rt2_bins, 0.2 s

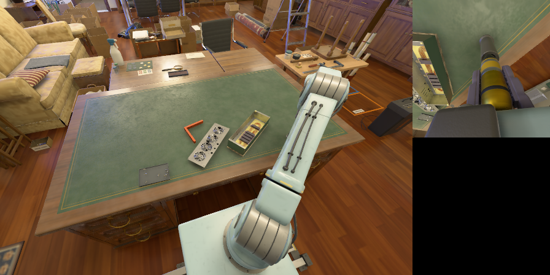R 492 -501 922, -1 -1 -100, -63 -78 1, 33. Base. Camera 13 161 1522, 62 -20 -76, -30 -95 0

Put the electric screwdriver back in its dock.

0 126 129 128 128 128 128 255 128 128 128
